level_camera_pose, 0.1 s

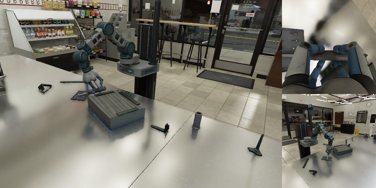R -290 537 1222, 33 93 17, 69 -11 -72, 42, tips 0 -31 155, 31 0 155, 0 30 155, -31 0 155. Base. Camera 1358, 2 41 91, 100 -5 0
R427634555533593517569489428042t500500500i500500500m500500500r500500500 B500500500

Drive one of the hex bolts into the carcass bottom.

R427634554534593516566488426028t500518493i466501481m502466480r531501484
